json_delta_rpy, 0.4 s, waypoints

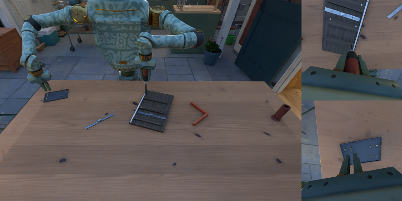R 362 -485 59, 0 0 -100, -38 93 0, 11. L 401 172 188, 0 0 -100, -26 -96 0, 32. Base. Camera 1119 200 690, -72 0 -69, -1 100 1

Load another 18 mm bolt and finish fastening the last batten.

{"right": {"position": {"x": -0.1, "y": 0.0, "z": 0.0}}, "left": {"position": {"x": 3.5, "y": 0.7, "z": -10.8}, "grip": 0.20}}
